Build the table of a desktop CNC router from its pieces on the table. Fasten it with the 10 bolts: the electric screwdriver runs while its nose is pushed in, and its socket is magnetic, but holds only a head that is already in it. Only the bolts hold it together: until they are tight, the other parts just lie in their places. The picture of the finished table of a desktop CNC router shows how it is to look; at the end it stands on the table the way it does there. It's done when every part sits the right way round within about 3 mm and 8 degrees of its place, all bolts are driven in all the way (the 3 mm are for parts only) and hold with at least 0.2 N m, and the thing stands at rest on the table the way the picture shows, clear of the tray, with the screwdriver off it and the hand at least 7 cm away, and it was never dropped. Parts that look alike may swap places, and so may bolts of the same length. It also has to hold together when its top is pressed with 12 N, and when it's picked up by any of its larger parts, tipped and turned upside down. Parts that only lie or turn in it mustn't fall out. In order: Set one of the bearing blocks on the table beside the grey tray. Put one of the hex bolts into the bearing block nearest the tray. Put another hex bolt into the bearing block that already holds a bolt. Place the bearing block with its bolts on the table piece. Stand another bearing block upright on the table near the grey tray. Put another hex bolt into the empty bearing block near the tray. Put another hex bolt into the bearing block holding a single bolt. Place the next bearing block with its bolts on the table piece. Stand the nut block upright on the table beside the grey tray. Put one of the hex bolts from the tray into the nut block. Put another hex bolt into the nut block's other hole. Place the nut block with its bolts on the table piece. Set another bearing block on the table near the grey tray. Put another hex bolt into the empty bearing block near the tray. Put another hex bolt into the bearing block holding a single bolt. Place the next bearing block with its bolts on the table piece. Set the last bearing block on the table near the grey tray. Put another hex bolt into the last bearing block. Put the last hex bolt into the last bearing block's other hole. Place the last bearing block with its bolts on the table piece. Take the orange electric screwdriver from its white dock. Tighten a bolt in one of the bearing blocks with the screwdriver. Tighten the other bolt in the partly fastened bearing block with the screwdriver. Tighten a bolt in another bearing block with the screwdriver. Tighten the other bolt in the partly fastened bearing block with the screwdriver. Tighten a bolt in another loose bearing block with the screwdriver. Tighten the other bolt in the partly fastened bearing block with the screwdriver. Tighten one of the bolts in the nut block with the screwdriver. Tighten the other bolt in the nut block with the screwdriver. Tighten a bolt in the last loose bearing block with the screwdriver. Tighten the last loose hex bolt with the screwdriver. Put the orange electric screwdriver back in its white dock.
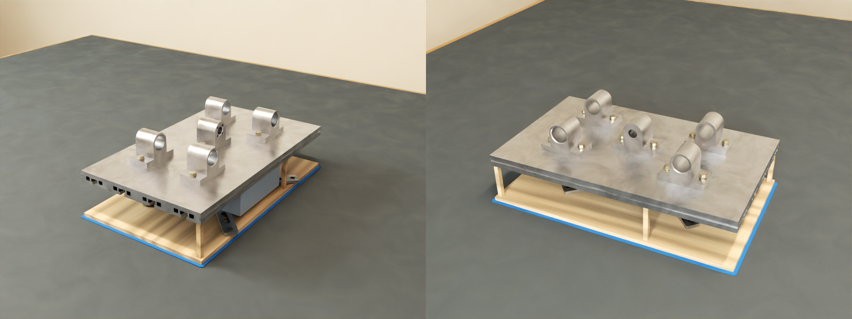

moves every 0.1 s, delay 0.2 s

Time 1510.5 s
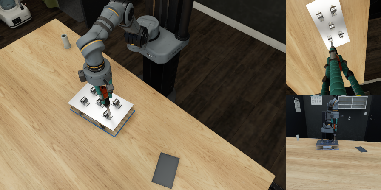C556 R457705389502600499523501597032e478637444

R500502501
R500501500
R500502500
hold
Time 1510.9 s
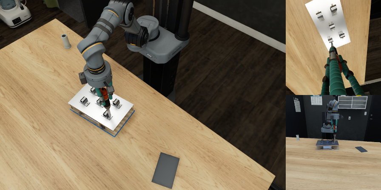C556 R457707389502600499523501597032e478637445

R500501501
R500502500
R500503500
R500503500
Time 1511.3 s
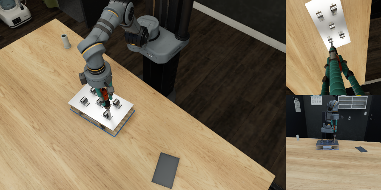C556 R457708389502600498523501597032e479637445

R500503500
R500503500
hold
hold
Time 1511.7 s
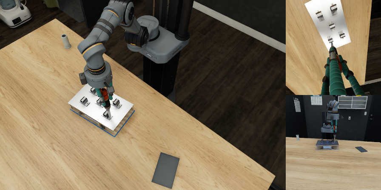C556 R457708389502600498523501597032e479637445

hold
hold
hold
hold
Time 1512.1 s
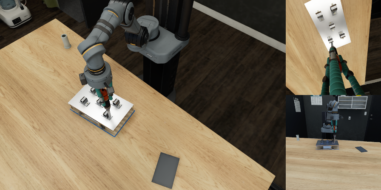C556 R457709389502600499523501597032e479637445

hold
hold
hold
hold
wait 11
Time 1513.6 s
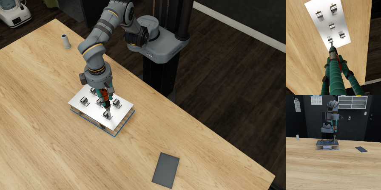C556 R457709389502600499523501597032e479637445

hold
hold
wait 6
R500502500
R500503500
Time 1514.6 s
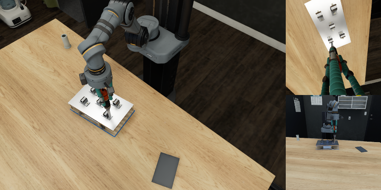C556 R457709389502600499523501597032e479637445

R501503500
R501503499
R500503499
R500504500
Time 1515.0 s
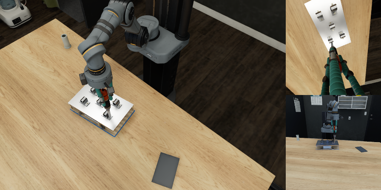C556 R457709389501600499523501597032e479637445

hold
hold
R500504499
hold
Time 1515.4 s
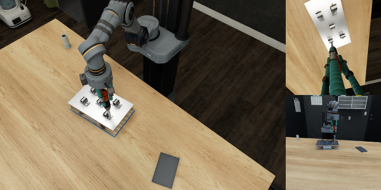C556 R458709389501600498523501597032e479637445

hold
hold
R500504500
hold
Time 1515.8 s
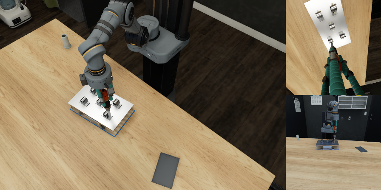C556 R457709389501600499523501597032e479637445

hold
hold
R500504499
hold
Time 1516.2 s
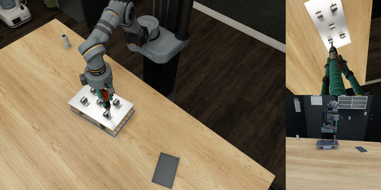C556 R457710389501600499523501597032e479637445

hold
hold
R501504500
hold
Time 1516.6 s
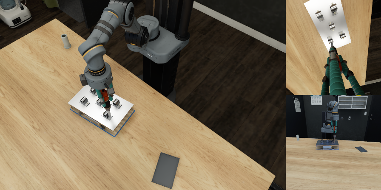C556 R457710389502600499523501597032e479637445

hold
R500504499
hold
hold
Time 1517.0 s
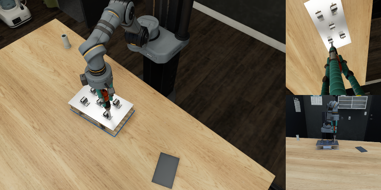C556 R458710389501600499523501597032e479637445

hold
R500504500
hold
R500504499
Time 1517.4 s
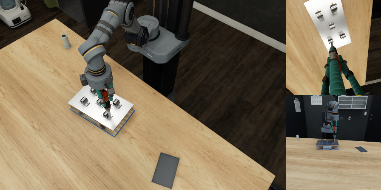C556 R457710389501600499523501597032e479637445

hold
hold
R500504500
hold
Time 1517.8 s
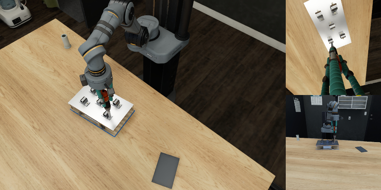C556 R457711389501600499523501597032e479637445

hold
R500504499
hold
hold
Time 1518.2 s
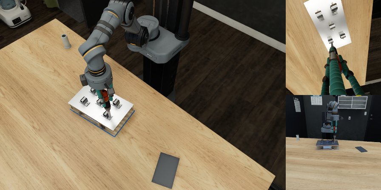C556 R457711389502600499523501597032e479637445

R501504500
hold
R500504499
R500504499
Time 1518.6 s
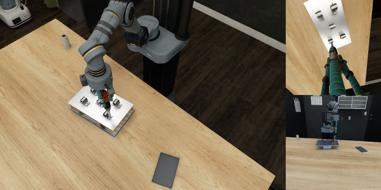C556 R458711389501600498523501597032e479637445

hold
hold
hold
hold
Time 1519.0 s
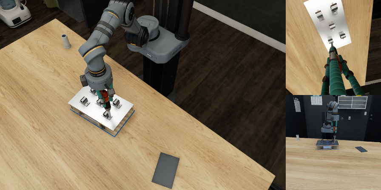C556 R458711389501600499522501598032e479637445

hold
hold
hold
hold
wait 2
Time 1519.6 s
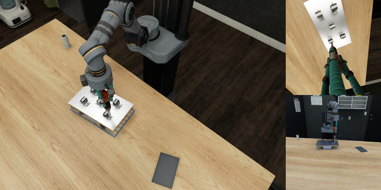C556 R457711389501600499523501597032e479637445

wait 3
R500503499
R500500500
R500497500
R500494500
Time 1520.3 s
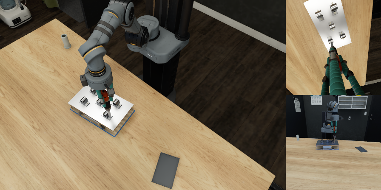C556 R457711389501600499523501597032e479637445

R500492500
R500487500
R501483501
R502478501
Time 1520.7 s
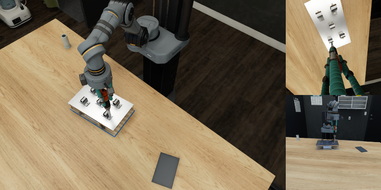C556 R457707389502600499523501597032e478637445

R504477506
R511485519
R517494530
R520498534
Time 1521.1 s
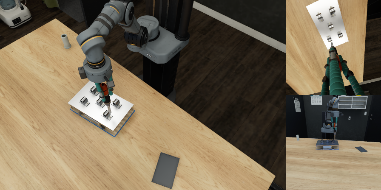C556 R460699393502600499523501597032e480635448

R518500530
R514503521
R509503513
R504502506
